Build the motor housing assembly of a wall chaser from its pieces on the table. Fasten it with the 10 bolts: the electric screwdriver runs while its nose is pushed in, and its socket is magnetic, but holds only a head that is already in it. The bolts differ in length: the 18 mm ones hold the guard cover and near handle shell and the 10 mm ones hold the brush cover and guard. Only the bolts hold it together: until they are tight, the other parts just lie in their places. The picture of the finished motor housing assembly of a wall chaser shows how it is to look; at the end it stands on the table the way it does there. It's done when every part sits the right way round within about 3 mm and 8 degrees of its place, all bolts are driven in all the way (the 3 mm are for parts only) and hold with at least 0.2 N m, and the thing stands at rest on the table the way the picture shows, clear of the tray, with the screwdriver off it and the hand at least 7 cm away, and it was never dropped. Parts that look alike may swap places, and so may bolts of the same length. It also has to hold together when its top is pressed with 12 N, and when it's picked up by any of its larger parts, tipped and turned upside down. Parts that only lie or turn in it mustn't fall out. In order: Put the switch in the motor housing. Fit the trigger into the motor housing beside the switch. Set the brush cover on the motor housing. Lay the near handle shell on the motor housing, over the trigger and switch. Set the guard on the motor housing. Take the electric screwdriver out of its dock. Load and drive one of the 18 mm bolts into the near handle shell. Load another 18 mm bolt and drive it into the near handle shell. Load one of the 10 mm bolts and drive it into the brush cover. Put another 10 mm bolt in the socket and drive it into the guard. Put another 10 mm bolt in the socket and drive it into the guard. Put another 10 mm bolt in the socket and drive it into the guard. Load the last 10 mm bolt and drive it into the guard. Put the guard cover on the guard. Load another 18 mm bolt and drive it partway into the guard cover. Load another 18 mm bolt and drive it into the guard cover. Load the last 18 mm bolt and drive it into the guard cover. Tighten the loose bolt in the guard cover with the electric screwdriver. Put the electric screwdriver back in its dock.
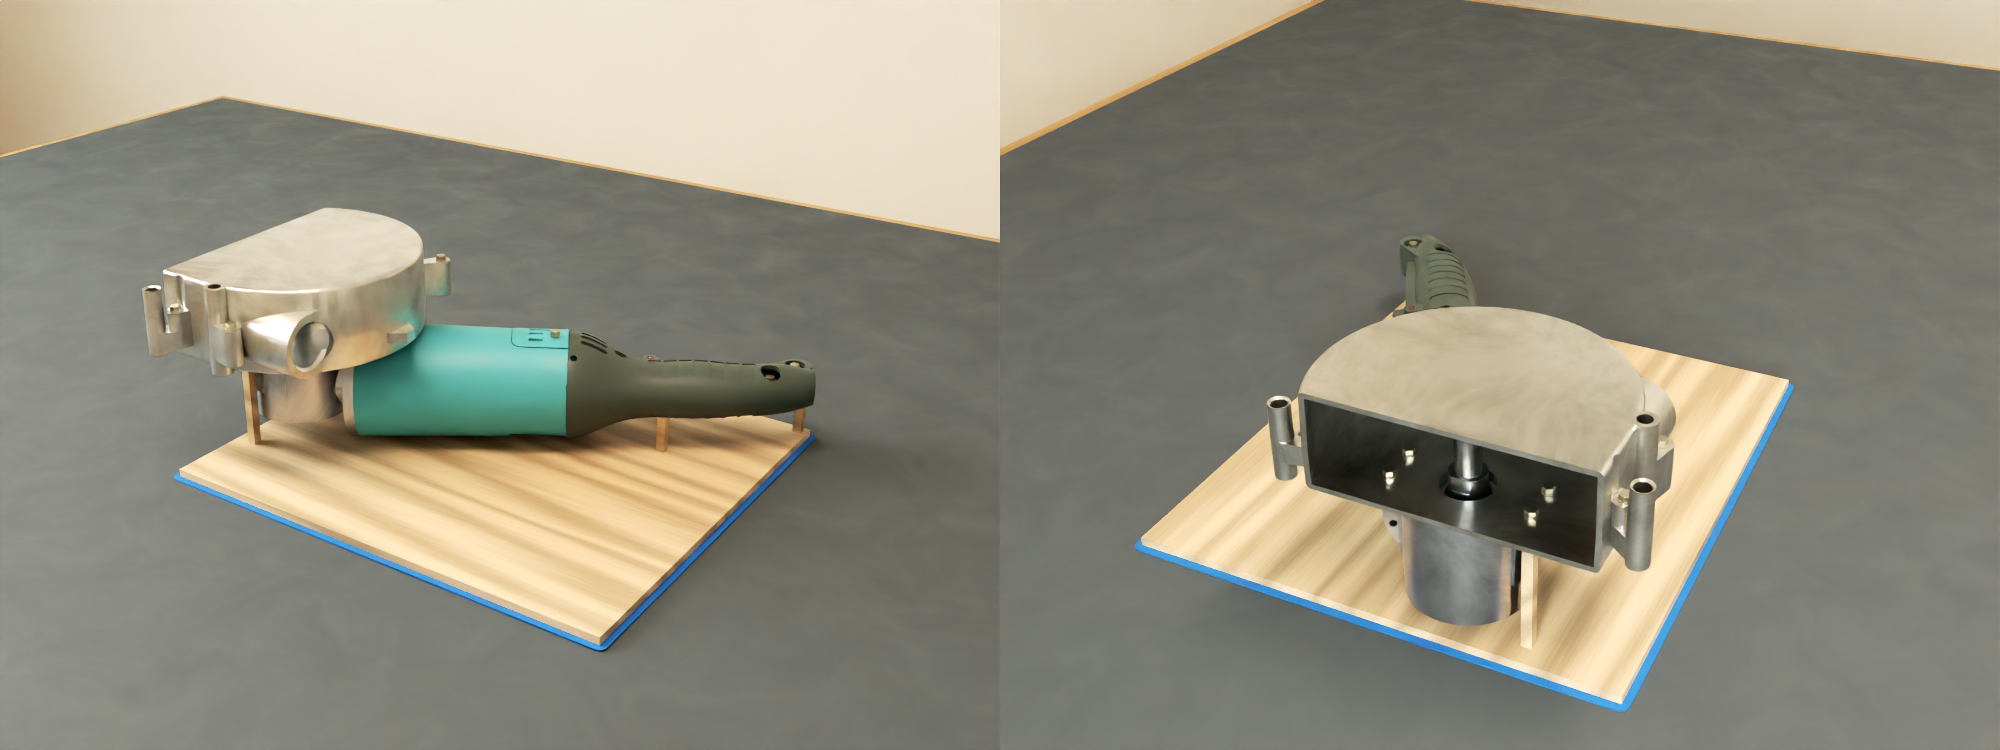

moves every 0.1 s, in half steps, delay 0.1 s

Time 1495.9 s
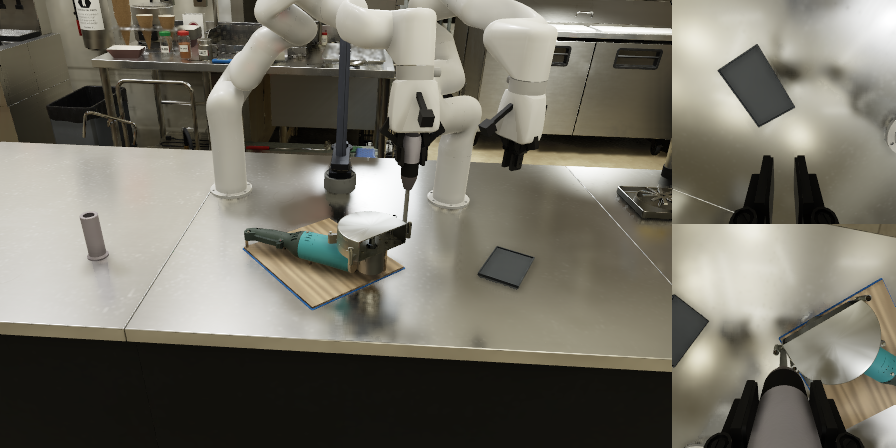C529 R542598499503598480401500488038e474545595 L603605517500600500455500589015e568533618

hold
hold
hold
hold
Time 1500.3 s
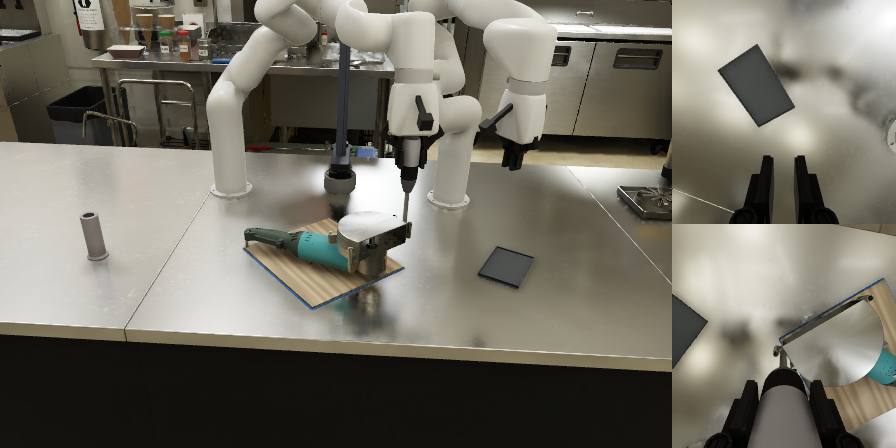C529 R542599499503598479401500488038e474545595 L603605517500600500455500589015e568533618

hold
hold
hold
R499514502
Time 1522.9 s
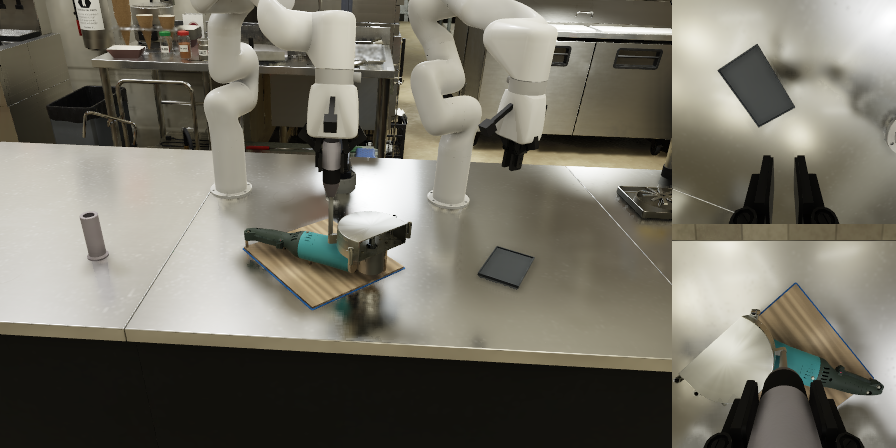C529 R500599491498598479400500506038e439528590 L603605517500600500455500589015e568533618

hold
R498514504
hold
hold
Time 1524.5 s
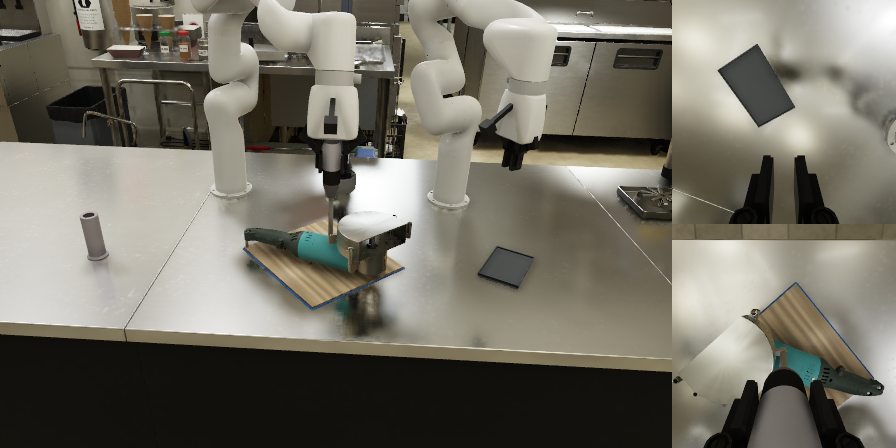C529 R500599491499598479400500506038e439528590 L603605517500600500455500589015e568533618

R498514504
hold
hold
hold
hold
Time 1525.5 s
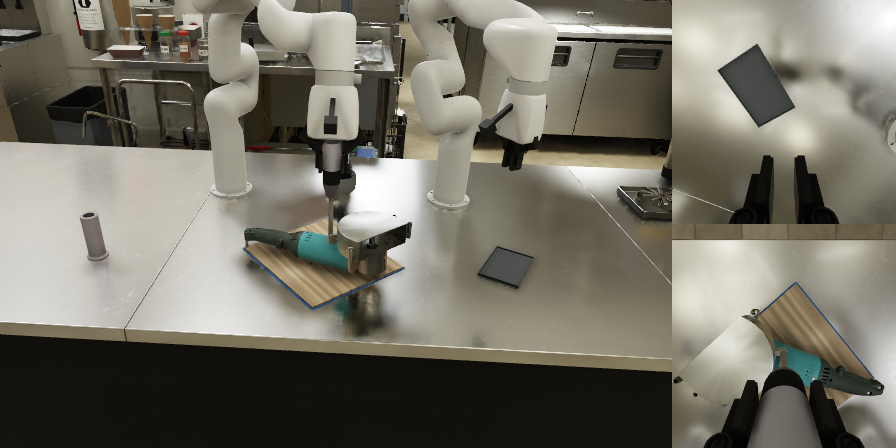C529 R500599491498598479400500506038e439528590 L603605517500600500455500589015e568533618

hold
hold
hold
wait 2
Re483500485
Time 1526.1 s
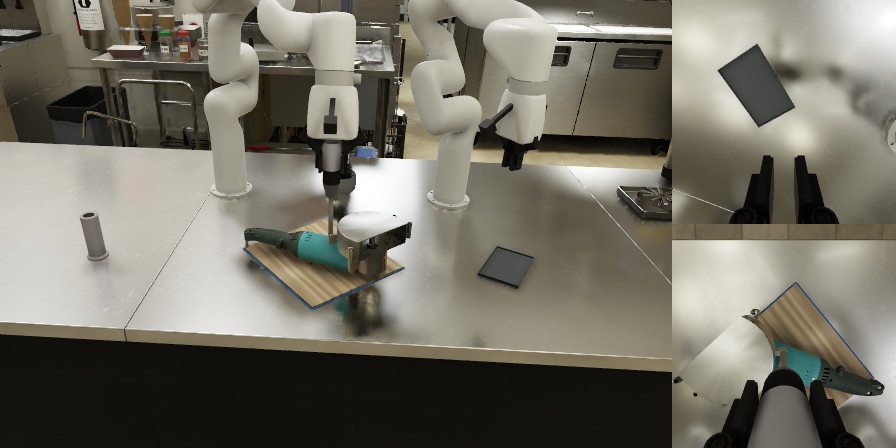C529 R500599491499598479400500506038e439528590 L603605517500600500455500589015e568533618

hold
hold
hold
hold
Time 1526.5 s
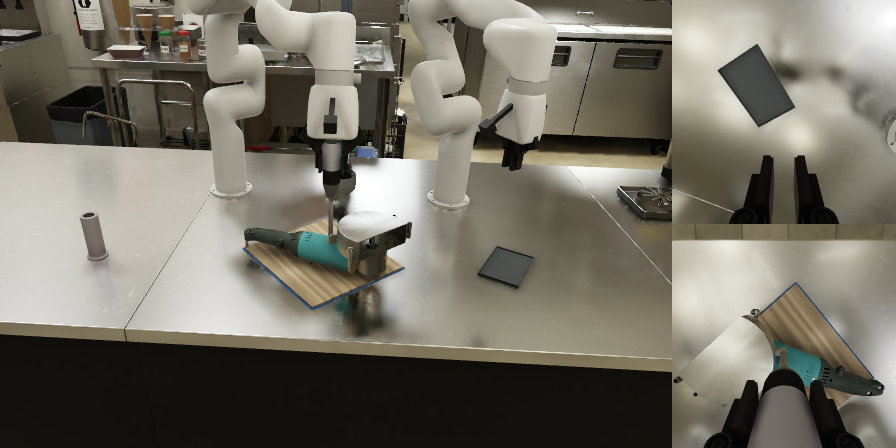C529 R500599491499598479400500506038e436528588 L603605517500600500455500589015e568533618

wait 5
R499512502
R499510502
R499506502
R498502504
R498496504
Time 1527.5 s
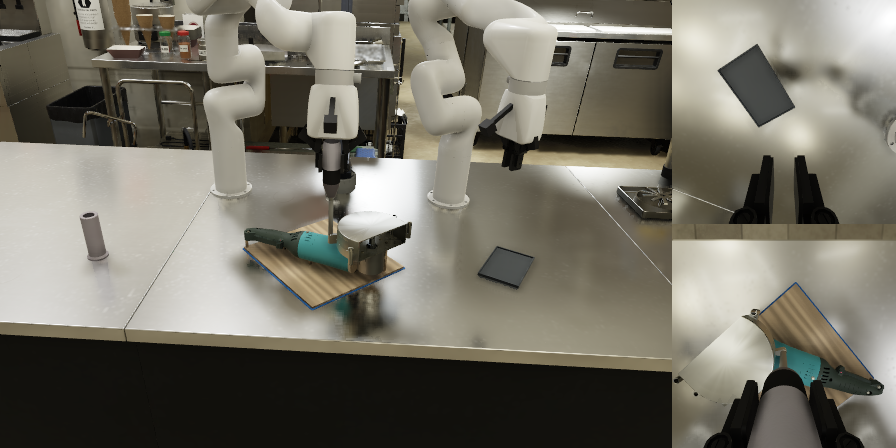C529 R500599491499598479400500506038e436528588 L603605517500600500455500589015e568533618

R499490502
R499480502
R499470502
R499464502
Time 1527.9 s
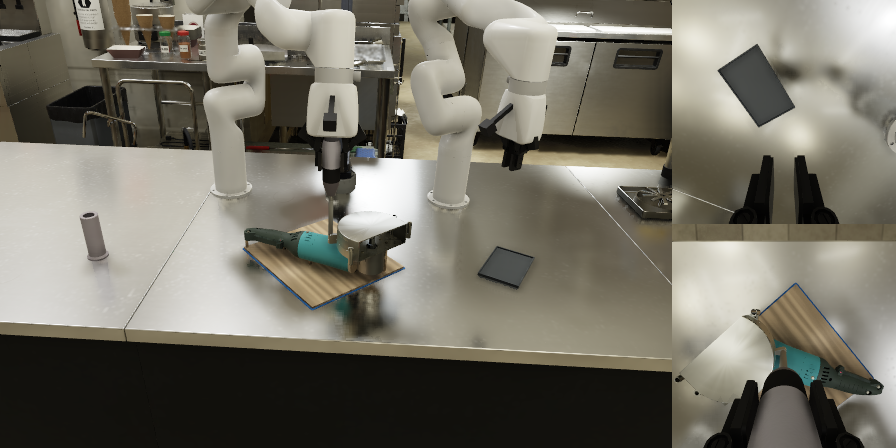C529 R500597491499598479400500506038e436528589 L603605517500600500455500589015e568533618

R500474500
R501482498
R501486498
R500492500
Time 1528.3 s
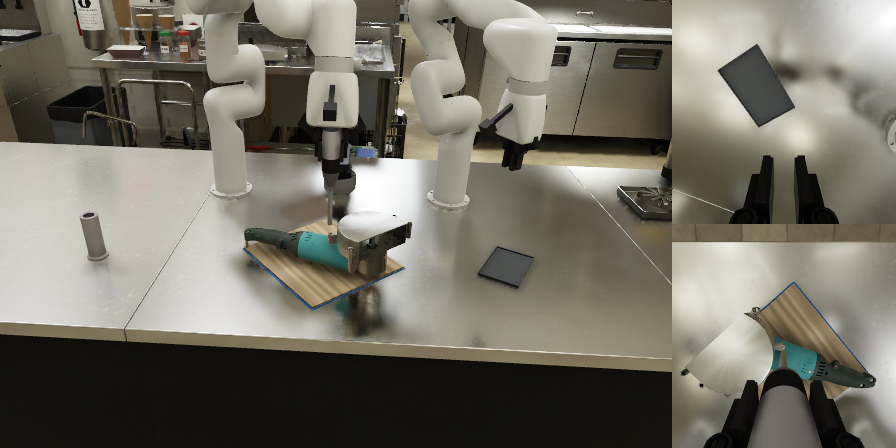C529 R500592491498598479400500506038e436528589 L603605517500600500455500589015e568533618

hold
hold
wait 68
R493498501500498500500
R481498502500494500500
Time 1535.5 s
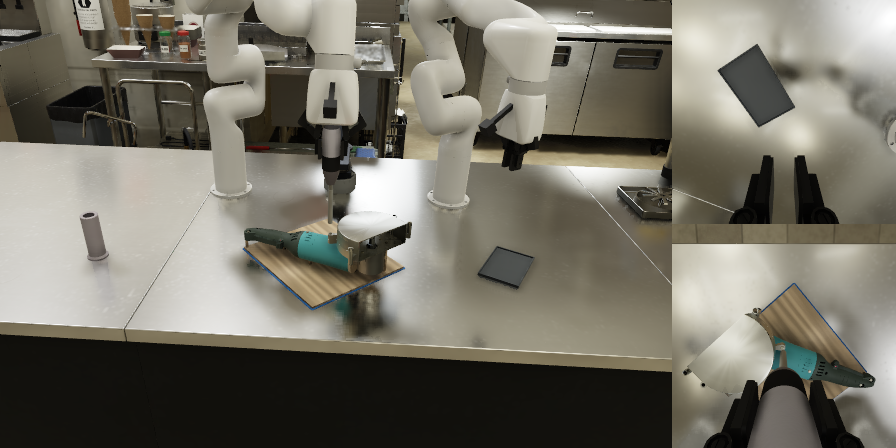C529 R500592491498598479400499505038e436528589 L603605517500600500455500589015e568533618

R463496505502488501500
R444494507502482501500
R425496509502476501500
R409498511504472502500
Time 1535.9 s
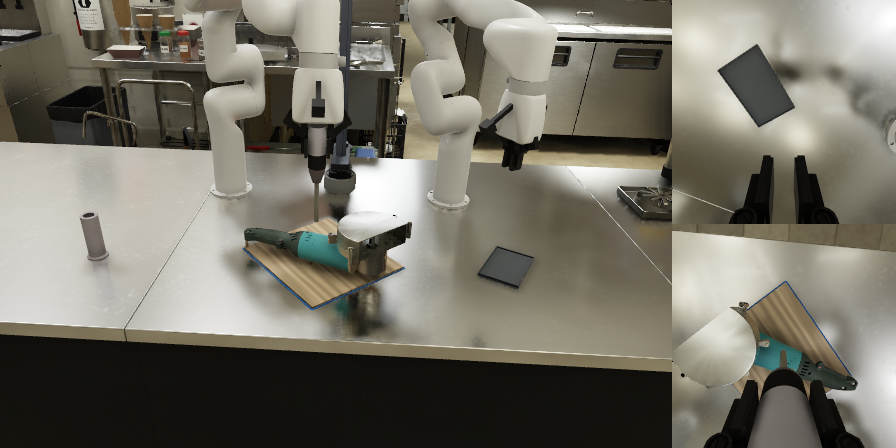C529 R488592493500598480400499493038e430526595 L603605517500600500455500589015e568533618

R402498512504468500500
R397496512504466500500
R400494511504468500500
R397496512504468502500
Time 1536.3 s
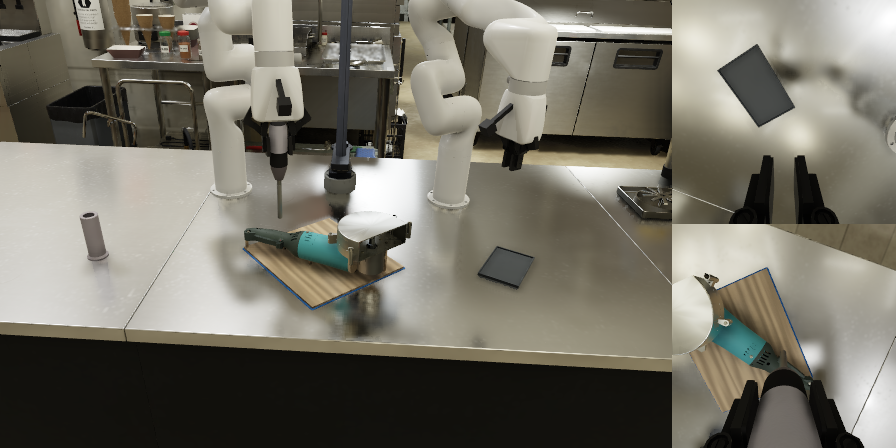C529 R468592495504599483405499469038e423526603 L603605517500600500455500589015e568533617

R397496512502468501500
R401498513502466501500
R399496513502466501500
R398498510503468499500e473506520
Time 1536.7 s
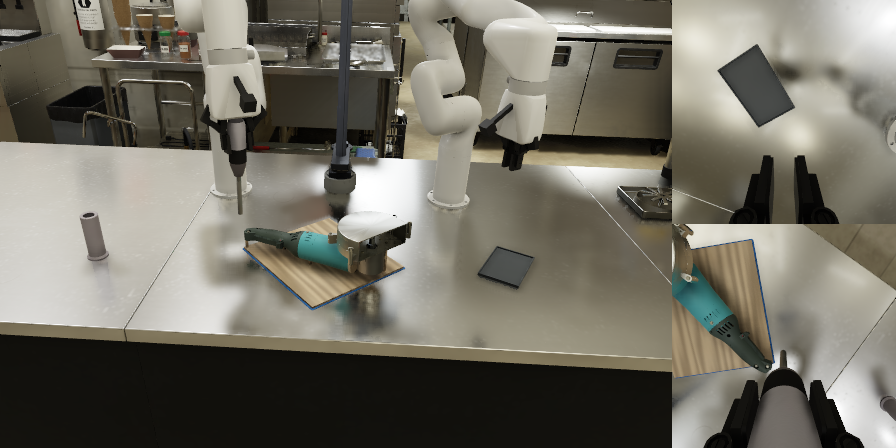C529 R446591498508599486415499447038e417526611 L603605517500600500455500589015e568533617

R401496509503468499500
R396496511503466499500
R397494512500466500500
R397496512500468500500
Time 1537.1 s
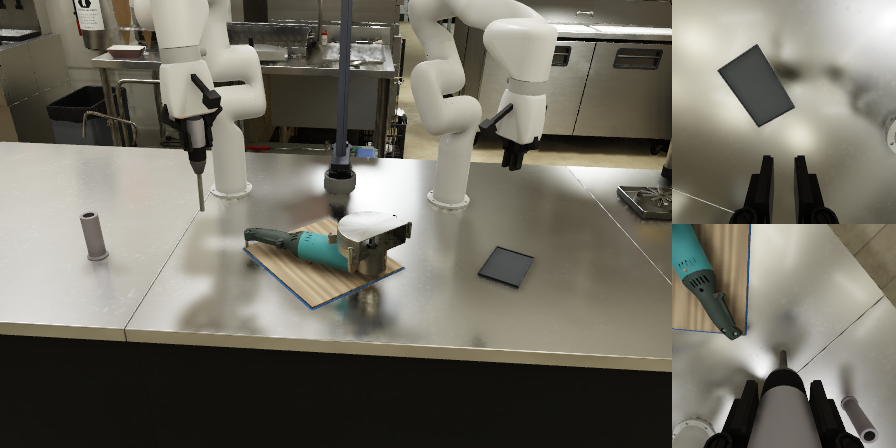C529 R425591500512599489430500428038e412527614 L603605517500600500455500589015e568533618

R397498512501468498500
R397498512501468498500
R398496510499466497500
R400498511498466499500
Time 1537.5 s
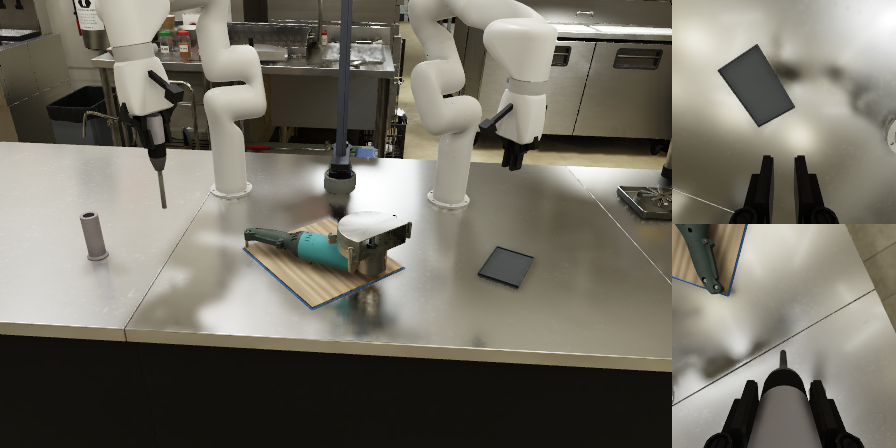C529 R404591502515598492450501414038e411528613 L603605517500600500455500589015e568533618

R397498512499466497500
R399498513499468497500e496498471
R399500513499466497500
R398498510498468499500
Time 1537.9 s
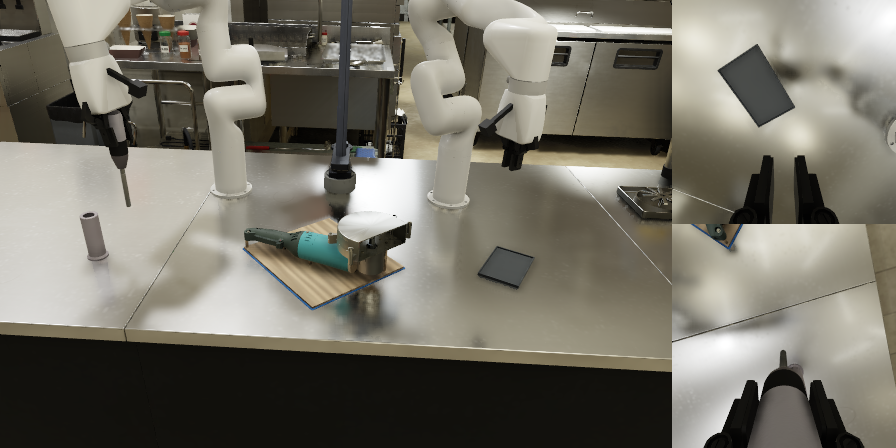C529 R383591505519598495472501404038e410527607 L603605517500600500455500589015e568533618

R408500508498470499500
R419502508498474499500
R437502508498480499500
R456500504498486499500
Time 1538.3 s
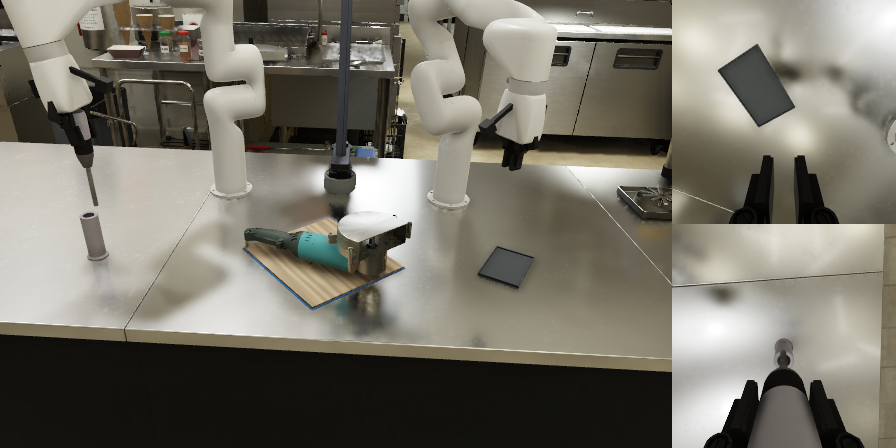C529 R366592507521598497490499400038e416527594 L603605517501600500455500589015e568533618

R475498502500492500500
hold
hold
hold
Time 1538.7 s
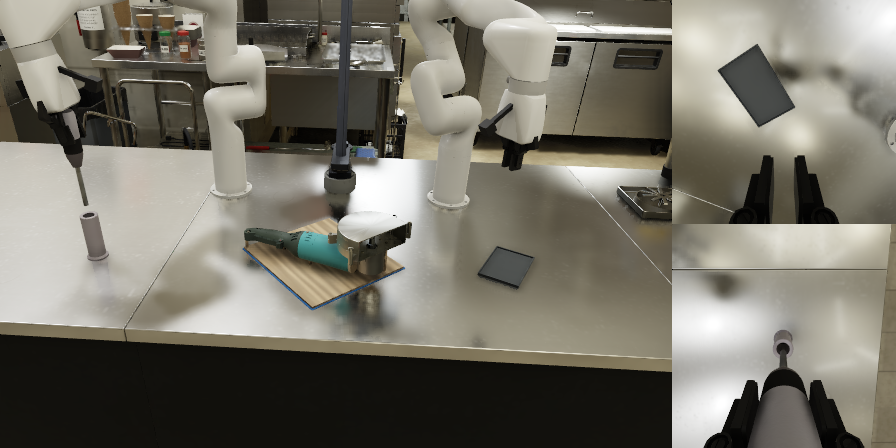C529 R362592507521598498494499400038e418527589 L603605517500600500455500589015e568533618

R500498500
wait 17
R500500500
R500504500
R500510500
R500520500
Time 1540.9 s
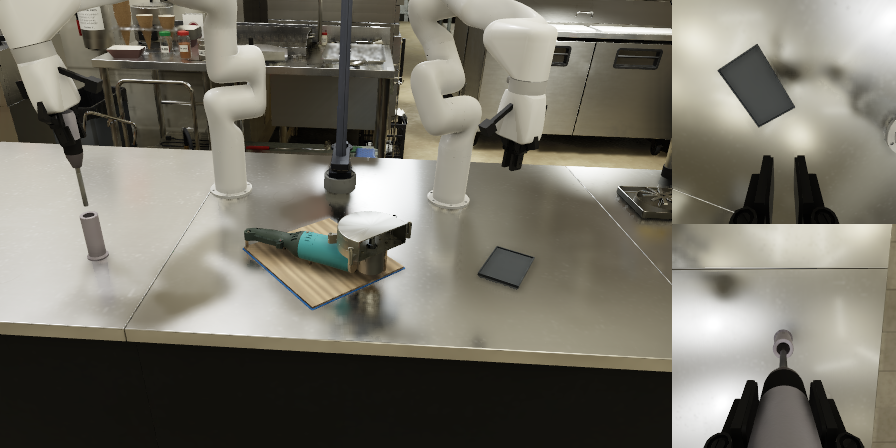C529 R362593507522598498494499400038e418527589 L603605517500600500455500589015e568533618

R499530502
R499542502
R500548500498500499500
R501550498
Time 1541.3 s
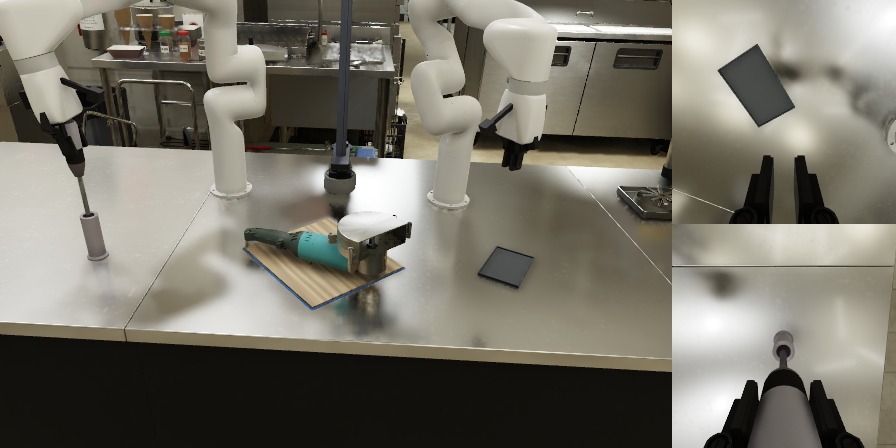C529 R362600508522598498494500400038e419527588 L603605517500600500455500589015e568533618

R500550500
R500550500
R499550502e513504477
R500544500
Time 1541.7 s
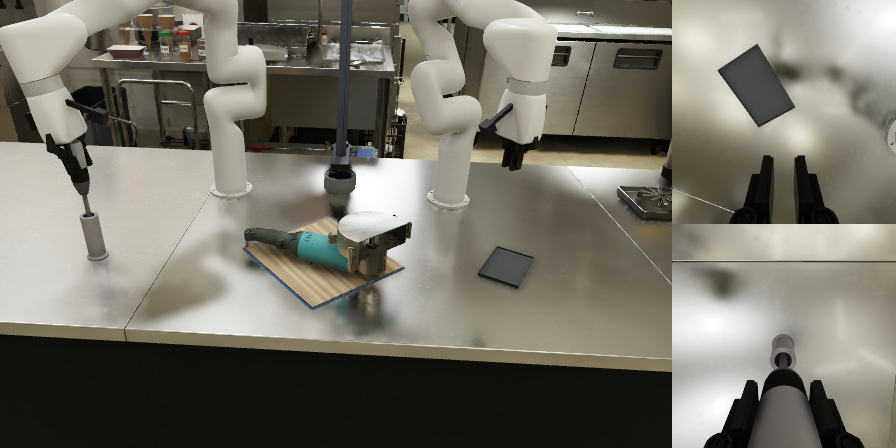C529 R363611508522597498494499400038e420528585 L603605517500600500455500589015e568533618

R501534498
R500522500
R500514500
R499506502
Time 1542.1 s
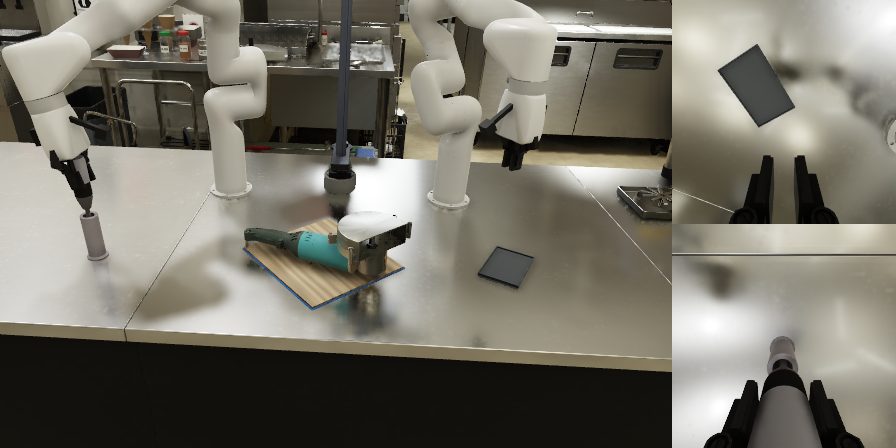C529 R363618508522597498494499400038e422529582 L603605517500600500455500589015e568533618

hold
R500498500
hold
hold
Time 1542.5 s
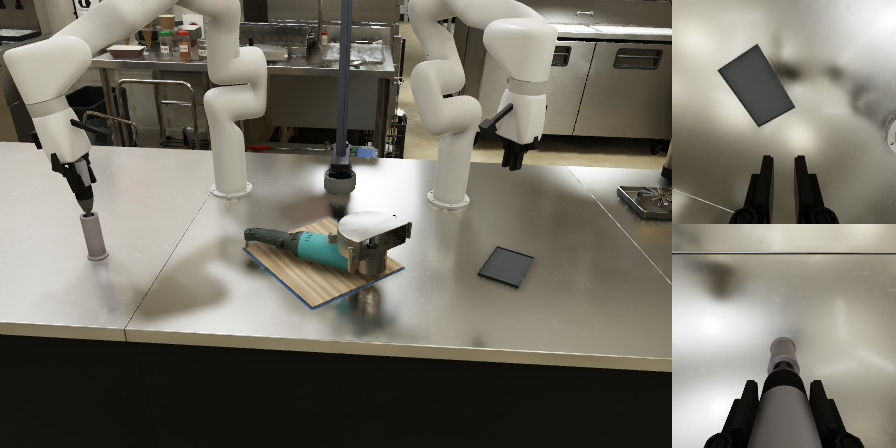C529 R363619508522598498494499400038e422529582 L603605517500600500455500589015e568533618

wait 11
R500500500
R500504500
R500506500
R500508500
R498508499
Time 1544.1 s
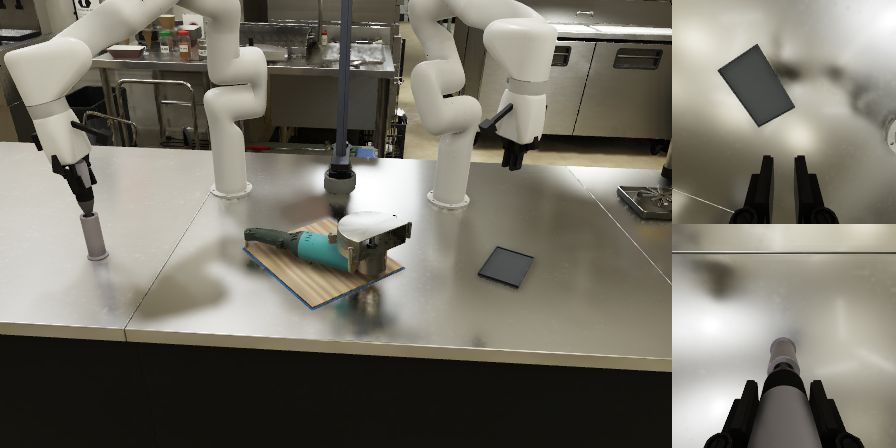C529 R363620507522598498494499400038e422529581 L603605517500600500455500589015e568533618

R499510502
R499508502
R499508502
R498508499
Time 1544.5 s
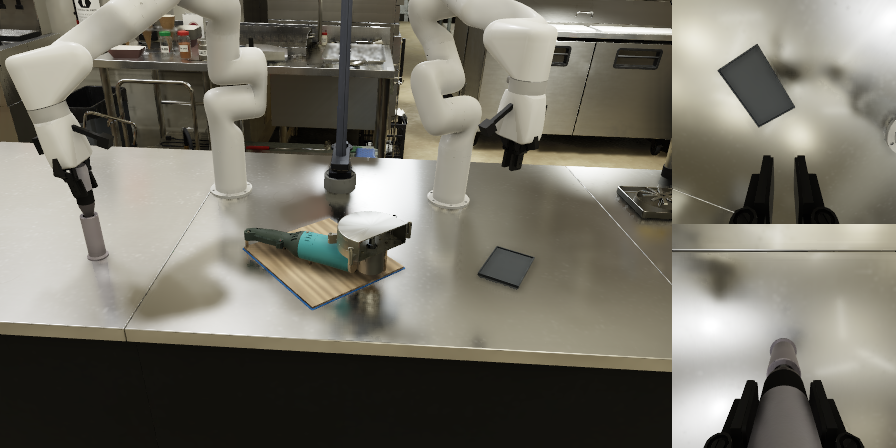C529 R363623508522597498494499400038e422530580 L603605517500600500455500589015e568533618

R500508500
R500508500
R500506500
R500508500
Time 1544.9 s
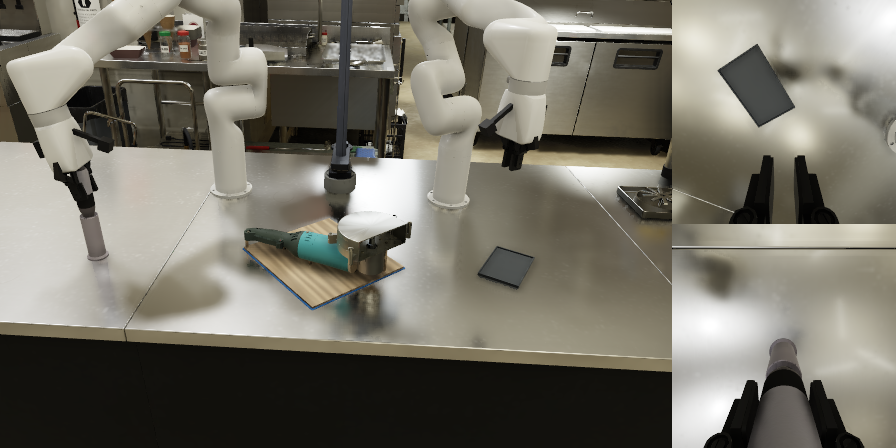C529 R362624508522598497494499400038e423530579 L603605517500600500455500589015e568533618

R500498500
hold
hold
hold
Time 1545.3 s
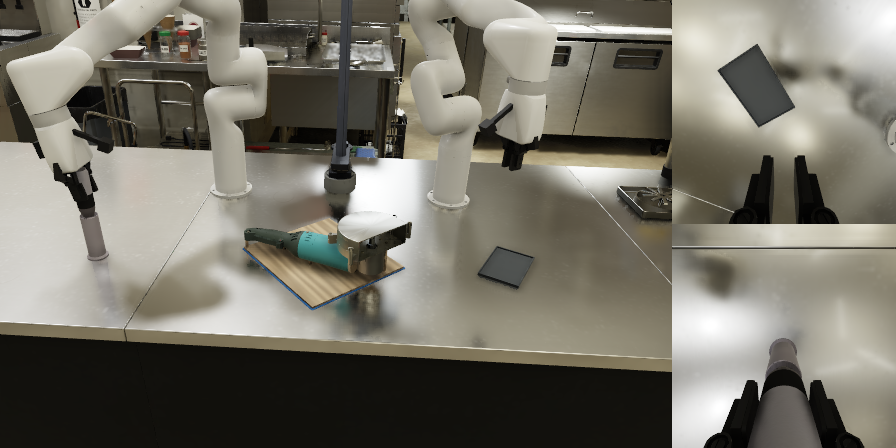C529 R362624508522598498494499400038e422530579 L603605517500600500455500589015e568533618

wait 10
R500500500500500500524
hold
hold
R502500501
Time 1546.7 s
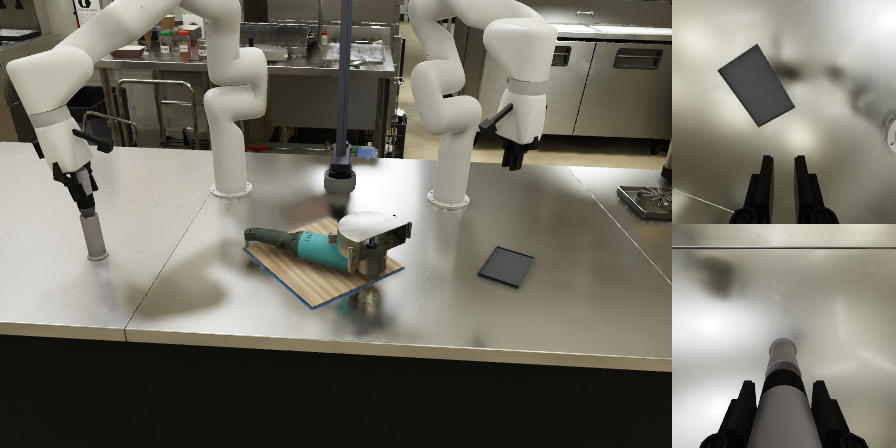C529 R362624508522598497494499400051e423530579 L603605517500600500455500589015e568533618

hold
hold
hold
R498494499
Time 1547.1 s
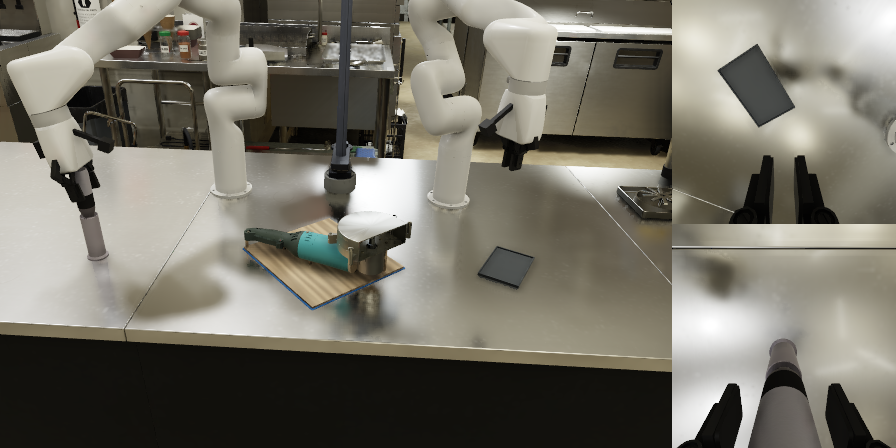C529 R363624508522598498494499400062e422530579 L603605517500600500455500589015e568533618

R496484500
R491468500
R490454502
R486440502
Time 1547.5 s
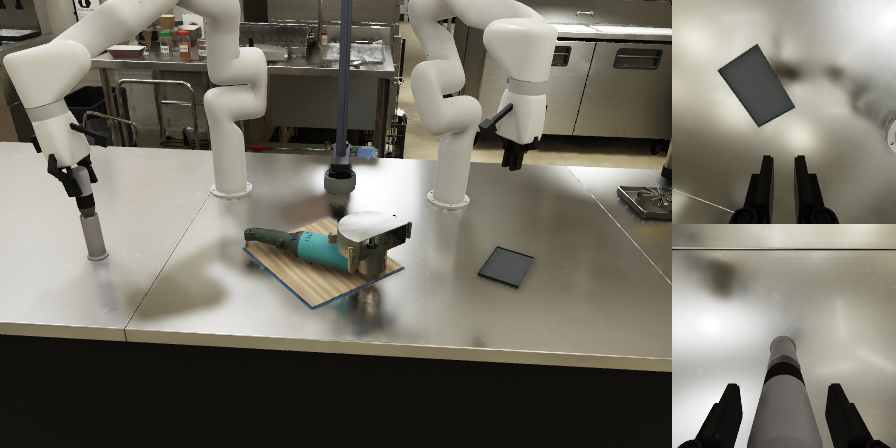C529 R361618508522598497494499400062e421529581 L603605517500600500455500589015e568533618

R484432501
R484434501
R487440500
R490456502
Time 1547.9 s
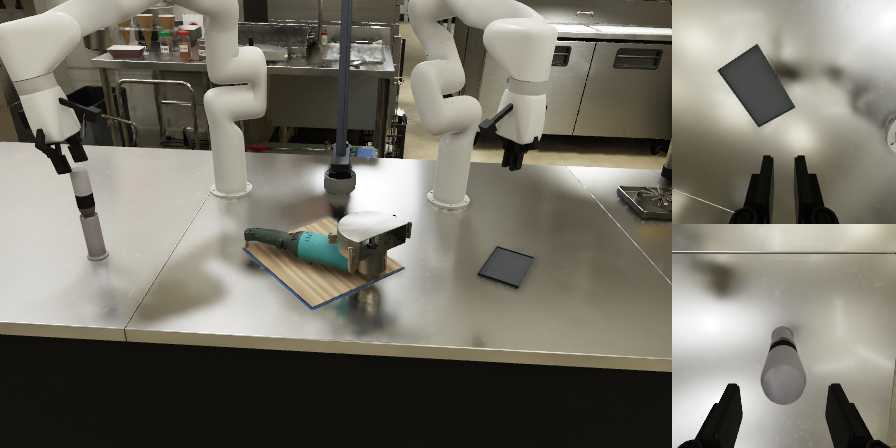C529 R358605508522598497494498400062e420528584 L603605517500600500455500589015e568533618

R496472500
R498486499
hold
hold
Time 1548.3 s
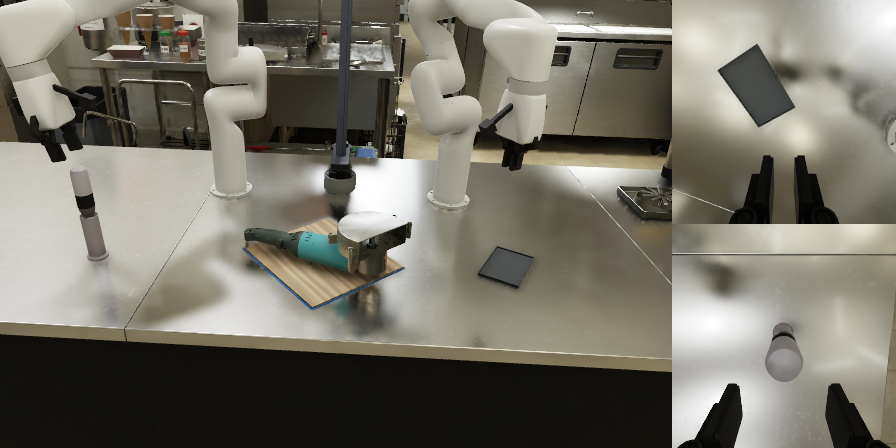C529 R357601508522598497494499400062e420529584 L603605517500600500455500589015e568533618

hold
hold
hold
hold
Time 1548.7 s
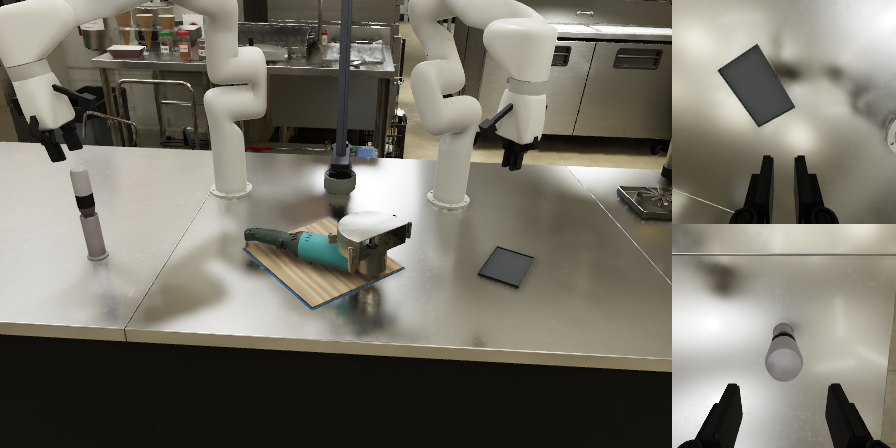C529 R357601508522598498494499400062e420529584 L603605517500600500455500589015e568533618

hold
hold
hold
hold
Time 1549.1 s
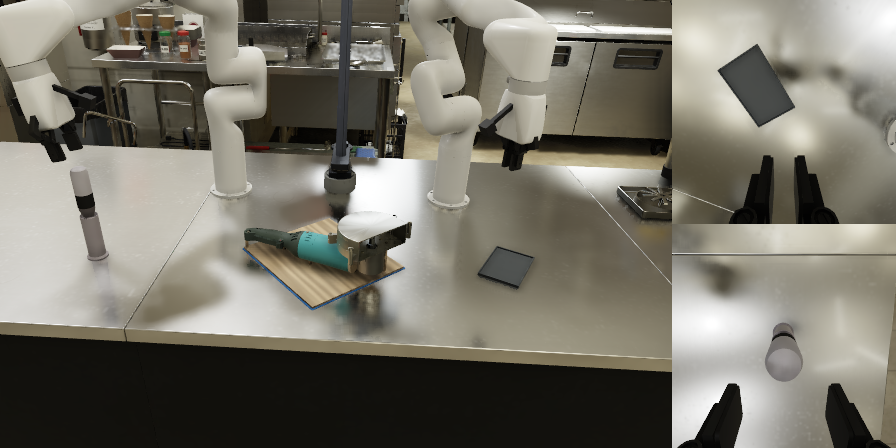C529 R357601508522598498494499400062e420529583 L603605517500600500455500589015e568533618

done
